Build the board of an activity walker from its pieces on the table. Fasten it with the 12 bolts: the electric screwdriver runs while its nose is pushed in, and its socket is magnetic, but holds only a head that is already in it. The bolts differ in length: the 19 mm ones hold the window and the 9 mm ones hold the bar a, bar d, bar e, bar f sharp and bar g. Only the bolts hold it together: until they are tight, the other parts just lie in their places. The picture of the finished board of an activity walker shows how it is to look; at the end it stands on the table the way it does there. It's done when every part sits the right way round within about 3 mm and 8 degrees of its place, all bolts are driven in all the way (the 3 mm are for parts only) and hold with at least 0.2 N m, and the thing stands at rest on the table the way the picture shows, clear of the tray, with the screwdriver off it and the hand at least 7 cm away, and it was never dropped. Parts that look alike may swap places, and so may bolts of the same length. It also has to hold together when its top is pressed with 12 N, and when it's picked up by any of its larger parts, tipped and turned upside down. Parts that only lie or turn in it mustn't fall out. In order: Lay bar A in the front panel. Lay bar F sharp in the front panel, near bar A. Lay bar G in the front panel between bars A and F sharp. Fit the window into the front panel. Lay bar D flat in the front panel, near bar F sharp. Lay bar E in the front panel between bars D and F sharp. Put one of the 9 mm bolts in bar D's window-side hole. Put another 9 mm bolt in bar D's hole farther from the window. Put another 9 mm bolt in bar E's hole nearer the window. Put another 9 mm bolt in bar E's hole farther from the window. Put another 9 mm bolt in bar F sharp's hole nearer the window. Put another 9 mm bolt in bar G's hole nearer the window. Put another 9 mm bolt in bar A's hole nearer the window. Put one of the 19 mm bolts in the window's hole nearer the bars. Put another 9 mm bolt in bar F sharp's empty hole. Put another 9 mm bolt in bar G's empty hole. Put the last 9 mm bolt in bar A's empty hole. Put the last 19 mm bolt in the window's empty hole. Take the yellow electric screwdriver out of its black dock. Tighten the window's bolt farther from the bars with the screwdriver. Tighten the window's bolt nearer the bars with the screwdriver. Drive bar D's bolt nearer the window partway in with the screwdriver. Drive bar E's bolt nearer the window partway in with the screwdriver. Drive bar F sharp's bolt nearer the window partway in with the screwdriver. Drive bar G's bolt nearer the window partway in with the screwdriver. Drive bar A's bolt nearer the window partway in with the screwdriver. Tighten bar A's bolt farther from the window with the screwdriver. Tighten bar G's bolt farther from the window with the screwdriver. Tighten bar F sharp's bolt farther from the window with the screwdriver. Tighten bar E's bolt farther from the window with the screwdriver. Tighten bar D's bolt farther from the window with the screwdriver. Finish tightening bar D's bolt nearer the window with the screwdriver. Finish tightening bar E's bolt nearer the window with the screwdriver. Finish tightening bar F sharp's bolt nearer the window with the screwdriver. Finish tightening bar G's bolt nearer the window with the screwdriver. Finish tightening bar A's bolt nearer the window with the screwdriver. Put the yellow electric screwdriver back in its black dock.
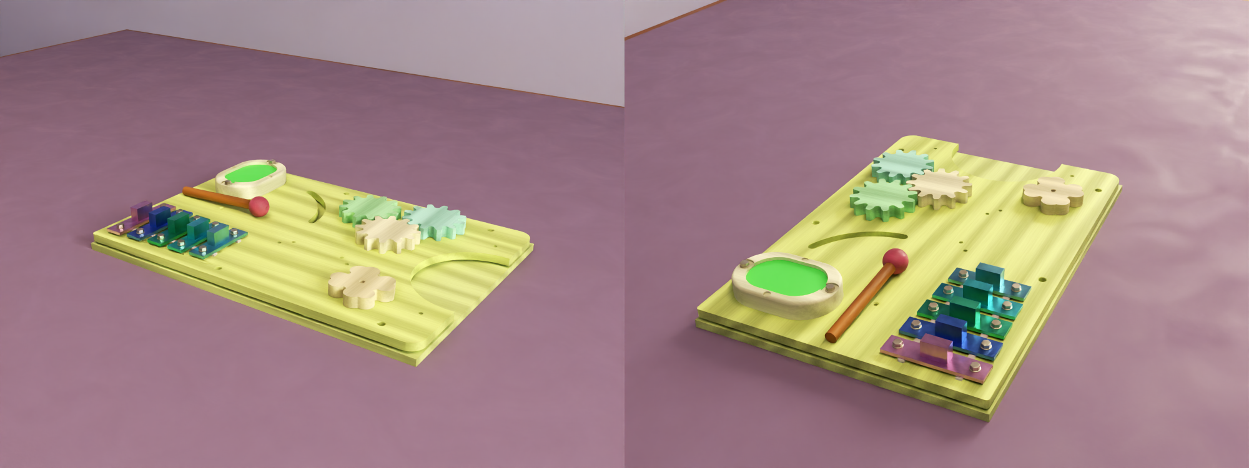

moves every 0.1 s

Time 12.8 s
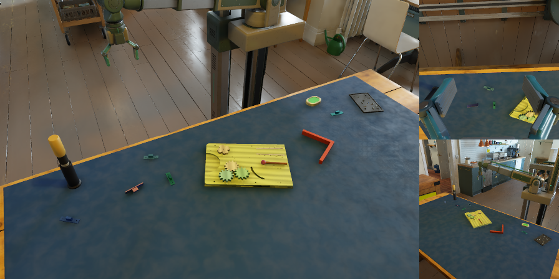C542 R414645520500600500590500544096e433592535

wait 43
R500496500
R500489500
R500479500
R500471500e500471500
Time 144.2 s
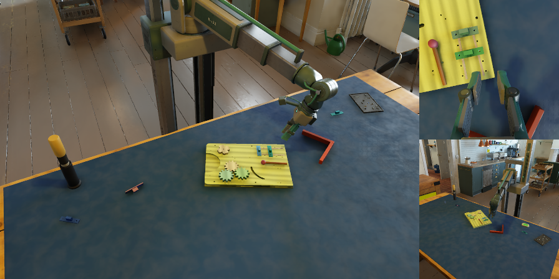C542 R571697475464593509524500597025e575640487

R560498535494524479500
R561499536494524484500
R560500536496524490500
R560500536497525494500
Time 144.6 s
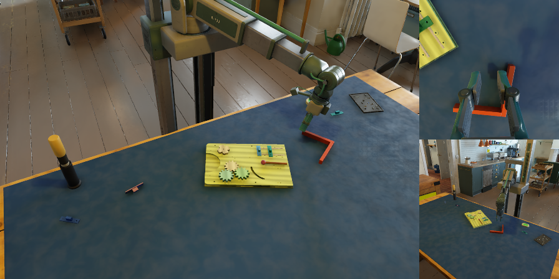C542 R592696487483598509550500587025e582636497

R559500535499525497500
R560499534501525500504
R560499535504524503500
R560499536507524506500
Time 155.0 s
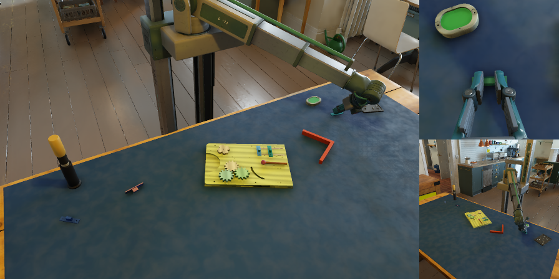C542 R641711529483580558596500528017e630659508

R500495500
R499489500
R498483500500501500500
R493478497500504500500
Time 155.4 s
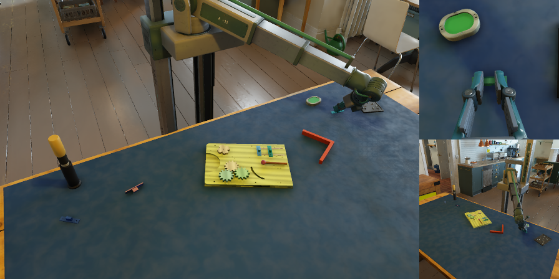C542 R640707529483580558596500528017e630656508

R486477492500508500500
R476479485500514500500
R465484478500520500500
R456490471500526500500
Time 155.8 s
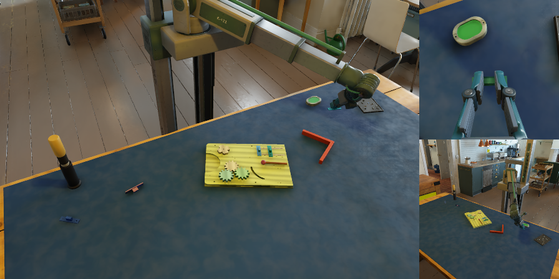C542 R632700524494580560599500511017e619650504

R450494466500529500500
R448497463500531500500
R447497462500532500500
R446497462500532500500
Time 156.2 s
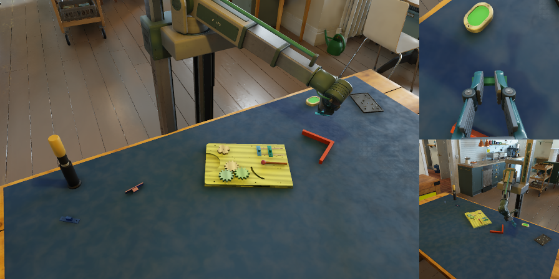C542 R614699512516580559597500474017e591648496

R445496463499532500500
R445496463499532500500
R446497463499532500500
R447497463500532500500
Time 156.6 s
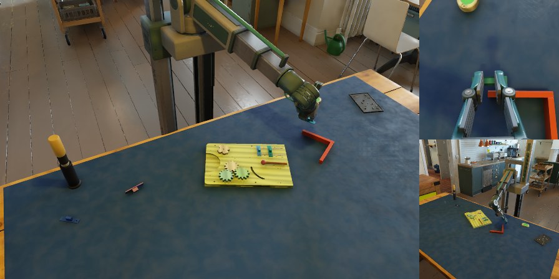C542 R595698499537580548580499440017e563646491

R447496463500532500500
R447496463500532500500
R446496462499532501500
R446497462500532501500
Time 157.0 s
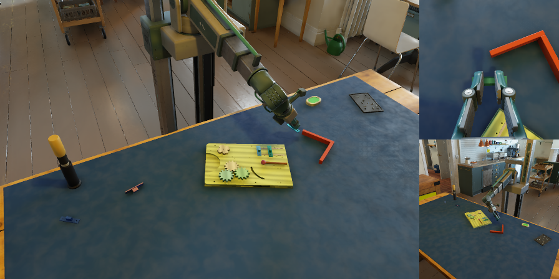C542 R577696486552580531552500415017e539645490

R444497461500533501500
R445498461500532500500
R448499462499531500500
R454502466499527501500
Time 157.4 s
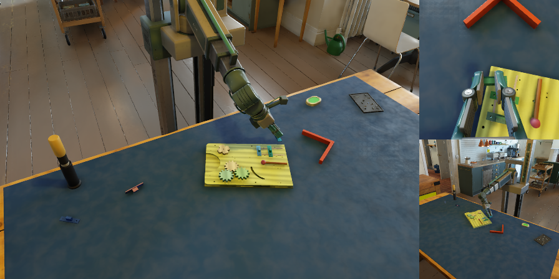C542 R558696474560579510517500402017e518644490

R461507473499523501500
R471512480500517501500
R482515488500511500500
R492514494
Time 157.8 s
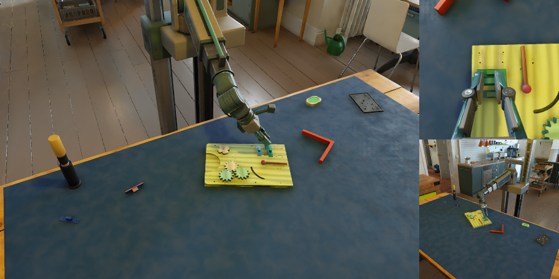C542 R549699467561580499498500400017e508646490

R497511498
R499507499
hold
hold
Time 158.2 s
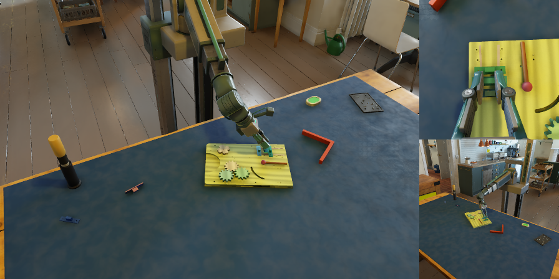C542 R548702467560580498497500400017e508648490

hold
hold
hold
R500500500500501500500
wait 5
R500504500
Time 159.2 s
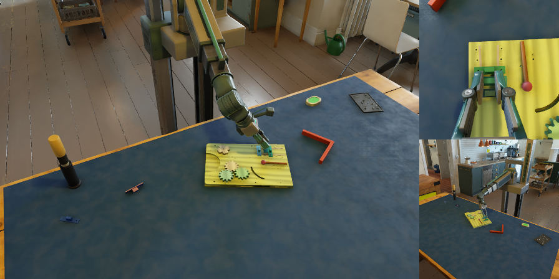C542 R548702467560580498496500400017e508648491

R500508500501500501500
R500512499
R500512499
R500510500
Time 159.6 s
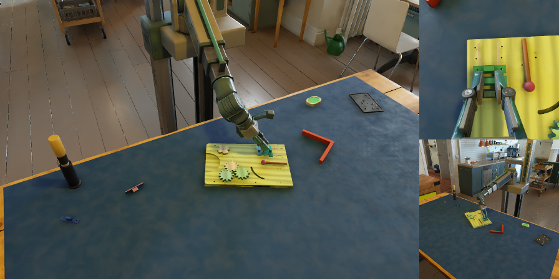C542 R548705466560580498496501400017e508651490

hold
hold
hold
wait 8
R500500500499500499500
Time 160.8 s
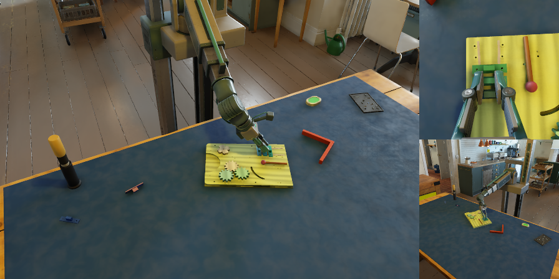C542 R548706467560580498496501400017e508652490

hold
R499500500498500499500
R499501500
R499502500499500499500
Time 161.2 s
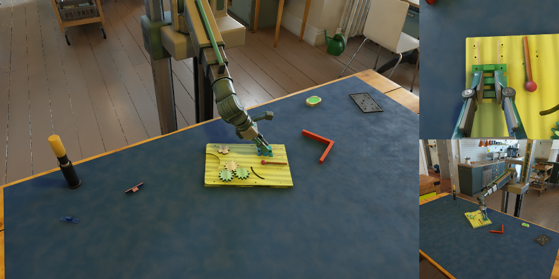C542 R548707467561579497496499400017e508652491

R500502500
hold
R500501500
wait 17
R500501500500500500515
R500501500500500500508
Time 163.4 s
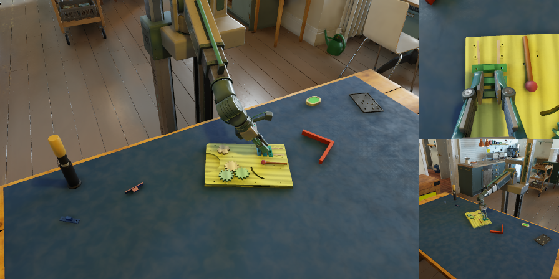C542 R548707467561579497496499400017e507653491

hold
hold
hold
hold
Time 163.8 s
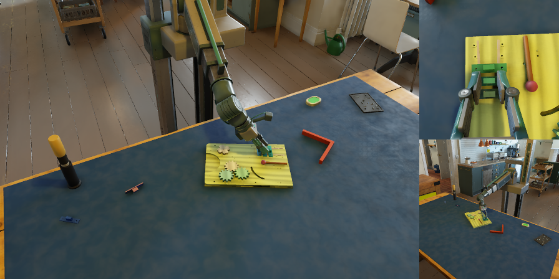C542 R548707467561579497496499400025e507653491

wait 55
R501499500
R501497500
R501494500
R501488501500500501500
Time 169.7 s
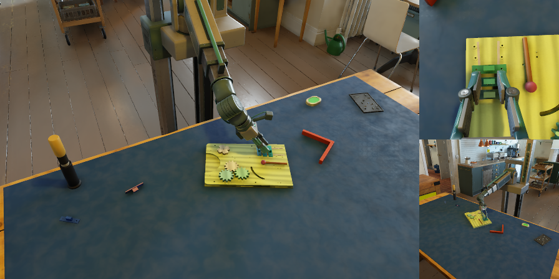C542 R548706467561579497496499400025e508653491

R502482503500498502503
R507479510500494504500
R513480518500489506508
R522484529499481511500
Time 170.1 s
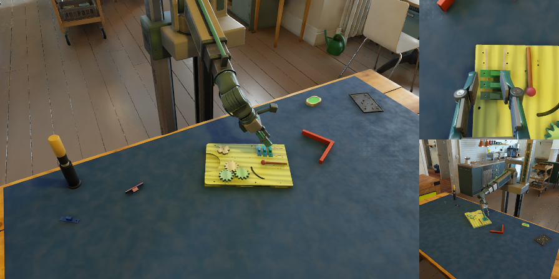C542 R551699470557582502504499400033e510646492

R529490538498475514506
R536496546496470517500
R539500551494467519506
R541503554492465519500
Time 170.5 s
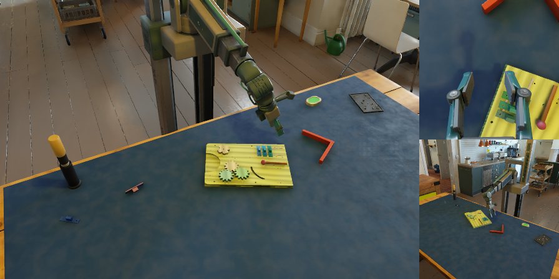C542 R563698486536592513539498408047e528640498

R540504555490464519505
R539504554488464517500
R539502553487464516505
R540502552485465514500
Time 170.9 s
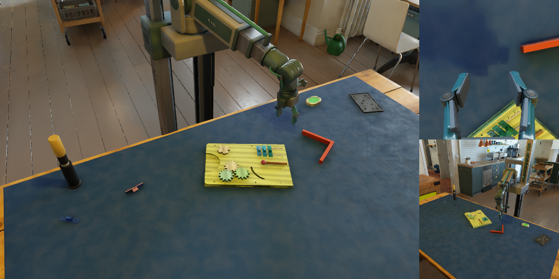C542 R577699504511599510574499433059e552637513

R542502552484465512506
R542502552482465510500
R542502553481464508505
R542502553480464506500
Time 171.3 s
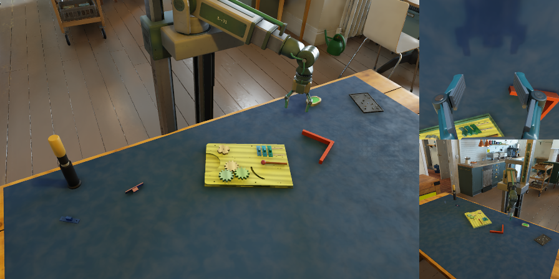C542 R591700521498599489595499469072e570637537

R543501552480465504506
R544501552480465502500
R544501552480465500505
R543503551480466498500
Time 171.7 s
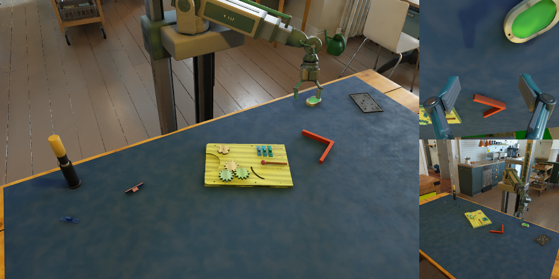C542 R606700539504594466599500511085e581640562

R540504547482468496500
R534505539485473496503
R526506530489479496500
R516507519493487497500
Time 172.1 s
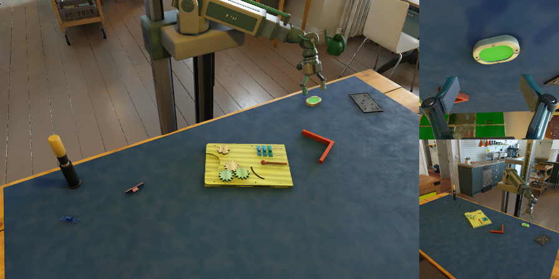C542 R618702552520586453591500540089e583645581

R509506511497492498500
R504505505
R502502502500499499500
hold
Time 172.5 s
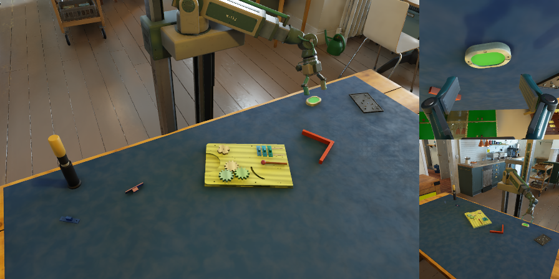C542 R619703553524585453590500545089e583647584

hold
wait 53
R500498500
R500495500
R500488500
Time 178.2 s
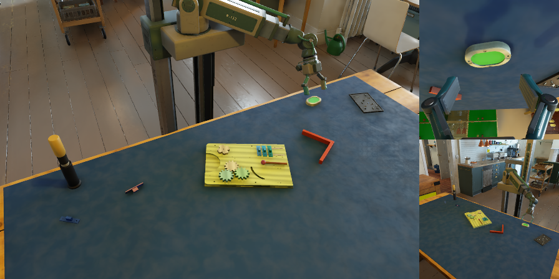C542 R619703553524585453590500544089e583647584

R501480501500499500500
R501474501500496500500
R501472501500491500500
R501475500500484500500
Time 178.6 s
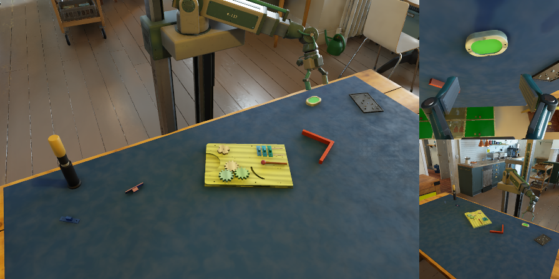C542 R620695554526585454588500548089e582640583

R501482499500475500500
R502489499500467500500
R501494499500461500500
R502497500500458499500
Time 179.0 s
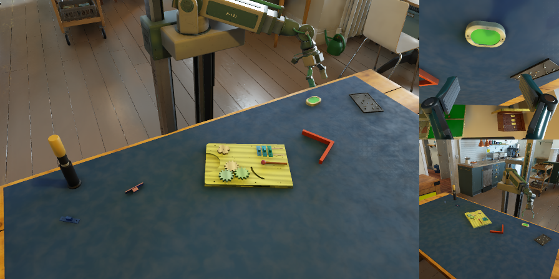C542 R620690554539585465567500575089e574636578

R501499501500456499500
R501500501500455499500
R501500501499455500500
R501499500499455500500
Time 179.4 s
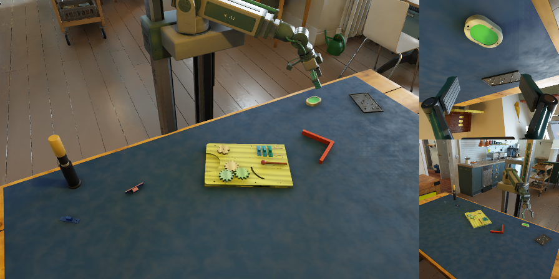C542 R620690554552585489521499598089e568635568

R501499500500455500500
R500499501500454499500
R500499501500454499500
R500499501500454499500
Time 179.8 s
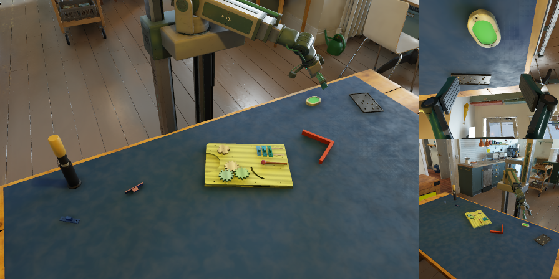C542 R621690554550585517469500595089e570636555

R500499501500455500500
R500500501500455500500
R499500500500455500500
R499500500500455500500
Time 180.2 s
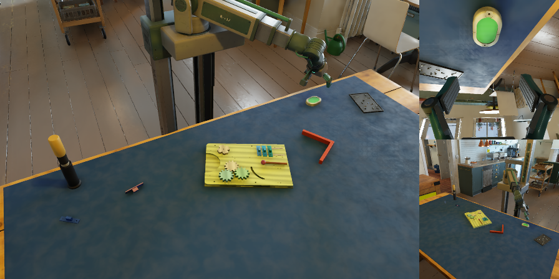C542 R621689555538585537430500571089e579636544

R499500500500455500500
R498500499500455501500
R498500499500455501500
R498500499500455501500
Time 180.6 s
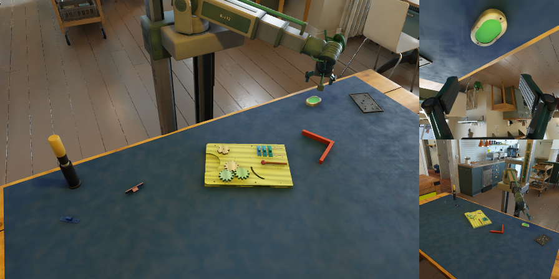C542 R620689555514585551403500525089e592636537

R498500499501455500500
R498501499501457500500
R499503498500459500500
R499507498500465500500
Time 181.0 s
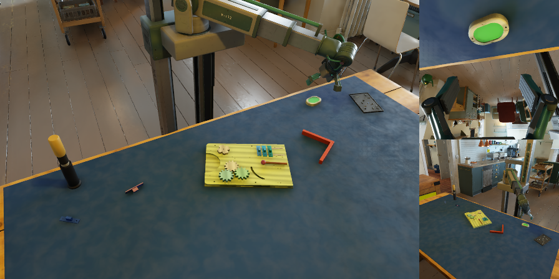C542 R619690554483585550405500468089e606637536

R500512498500472500500
R499518499500481501500
R499523499500489501500
R499524500
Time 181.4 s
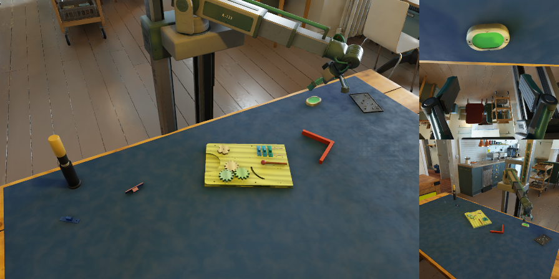C542 R619694554471585544417500445089e614642538

R500523501500498500500
R500519501
R500514500
R500508500
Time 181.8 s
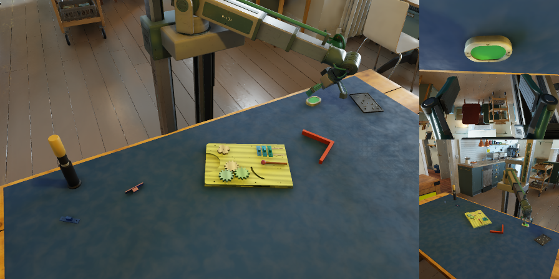C542 R619702554469585544418500442089e614648538

hold
hold
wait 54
R500501500
R500504499
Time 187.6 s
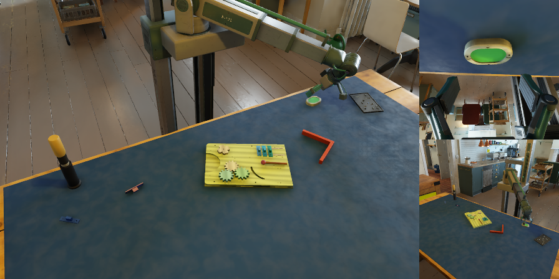C542 R619703554469585543418500442089e614649539

R500508499
R500514499
R501518499500501500500
R501519499
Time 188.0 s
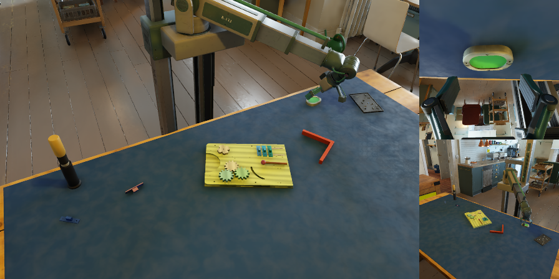C542 R619706554469585543418500442089e614652538

R501518499
R500516499
R500513500
R500509500
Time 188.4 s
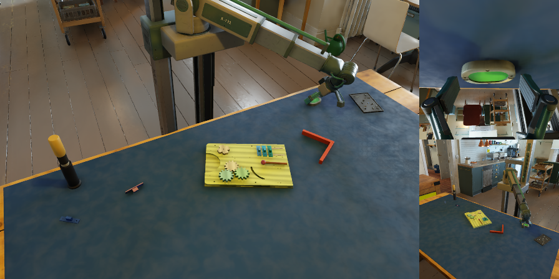C542 R619713553469585544418500443089e615657538

R500505500500500500486
R500503500
hold
hold
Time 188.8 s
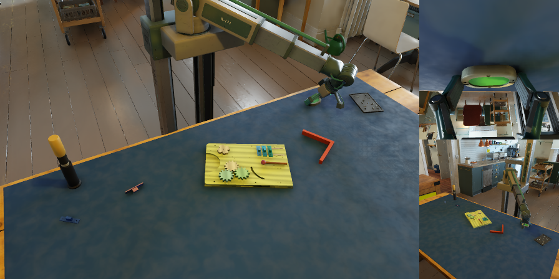C542 R619714554469585544418500443078e615658538

hold
hold
R500500500499500500495
hold
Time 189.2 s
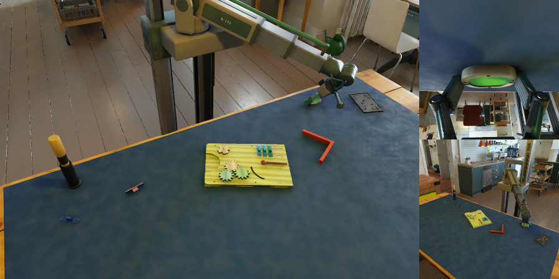C542 R619714554470585544418500443078e615658538

hold
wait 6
R500498500500500499500
R500496500499500498500
R500493500496500497500
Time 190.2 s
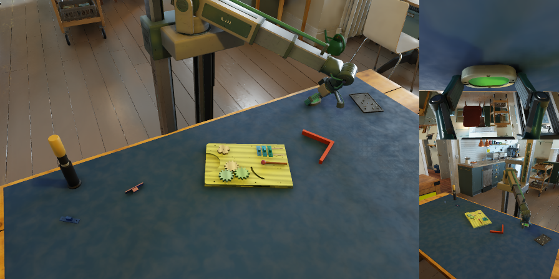C542 R619713553470585543418500443078e614658538

R500492500492500495500
R499492501487500492500
R499494501484500489500
R499495501482500487500
